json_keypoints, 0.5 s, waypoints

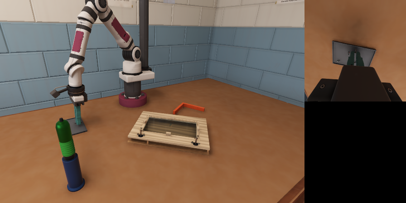R 130 -336 27, -8 -8 -99, 99 11 -9, 6. Camera 873 -397 426, -78 48 -40, 52 86 2
{"arm": {"points": [139.4, -325.9, 146.2, 116.9, -337.1, 28.1, 142.8, -334.4, 25.8]}}

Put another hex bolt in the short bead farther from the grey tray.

{"arm": {"points": [297.1, -183.7, 174.1, 256.8, -239.8, 75.5, 273.0, -232.1, 66.5]}}
